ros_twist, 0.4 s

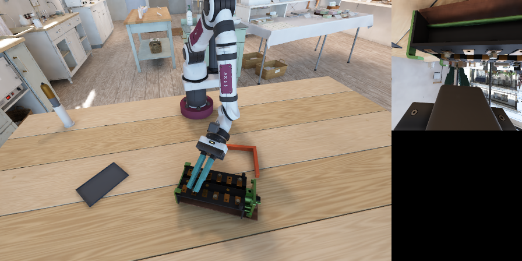R 497 -95 101, 67 -59 -45, 66 75 0, 11. Camera 762 -117 539, -74 10 -66, 17 98 -4

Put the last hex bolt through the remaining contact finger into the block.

twist: {linear: {x: 0.004, y: 0.002, z: -0.013}, angular: {x: 0.00, y: 0.00, z: 0.00}}
gripper: {position: 0.000}
